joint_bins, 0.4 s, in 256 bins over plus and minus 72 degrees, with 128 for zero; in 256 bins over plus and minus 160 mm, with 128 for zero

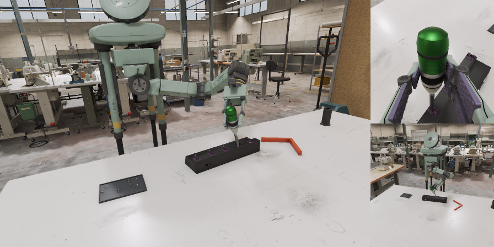R joints -84 76 66 97 76 72 40, 770 218 172, 58 -50 -65, -71 -69 -11, 37. Torso joints 605. Base. Camera 1355 -198 429, -87 35 -34, 39 92 -6

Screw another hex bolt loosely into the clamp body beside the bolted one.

128 129 125 125 125 130 129 43 128 128 128 128
